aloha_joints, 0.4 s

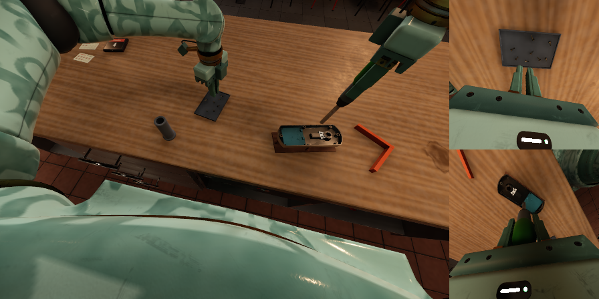R joints 135 44 -111 109 145 -103 31, 474 -204 261, 0 1 -100, -87 49 1, 35. L joints 104 29 -104 87 120 -90 -26, 560 142 88, 0 -2 -100, 94 -35 1, 9. Torso joints 240. Base. Camera 167 13 491, 40 9 -91, 23 -97 0
[1.817, 0.504, -1.816, 1.513, 2.092, -1.579, -0.461, 0.08, 2.365, 0.770, -1.945, 1.904, 2.533, -1.791, 0.534, 0.32, 0.240, 0.000, 0.000, 0.000]

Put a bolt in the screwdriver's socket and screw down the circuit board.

[1.792, 0.434, -1.847, 1.466, 2.053, -1.535, -0.357, 0.09, 2.376, 0.777, -1.957, 1.902, 2.534, -1.798, 0.559, 0.23, 0.239, 0.000, 0.000, 0.000]
